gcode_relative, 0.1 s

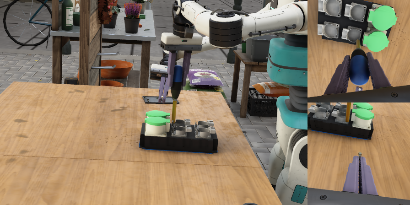R 509 -91 840, 1 86 -52, 100 4 7, 3. L 446 109 959, 6 -11 -99, 91 42 0, 36. Base. Camera 337 1789 1363, 10 -96 -27, -99 -12 6

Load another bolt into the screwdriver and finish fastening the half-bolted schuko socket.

T1 G91 G1 X-4.1 Y15.8 Z-1.8 A3.6 B0.6 C-0.4 S0.0
T2 G91 G1 X0.0 Y0.0 Z0.0 A0.0 B0.0 C0.0 S26.3
